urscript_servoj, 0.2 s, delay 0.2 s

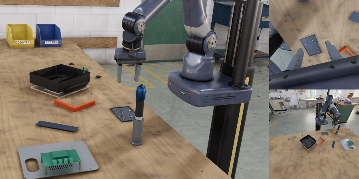R joints -21 34 90 -7 60 118, 465 134 210, -2 -13 -99, 100 -5 -1, 60. Torso joints 528. Base. Camera 1024 1420 664, -39 -86 -33, -92 39 8
servoj([-0.3736, 0.5857, 1.5708, -0.1261, 1.0538, 2.0642])
rq_move(115)
set_torso([0.528])
set_base([0.000, 0.000, 0.0000])

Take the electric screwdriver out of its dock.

servoj([-0.5174, 0.5972, 1.4069, -0.0461, 1.1658, 2.1287])
rq_move(95)
